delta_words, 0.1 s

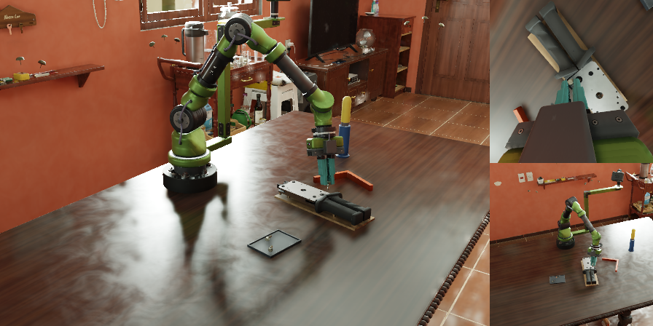R 240 585 1388, 8 94 -32, -97 0 -25, 11. Camera 658, 0 36 93, 100 -1 0

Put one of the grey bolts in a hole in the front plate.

R down 1 near 1 tipaway 0 close 11
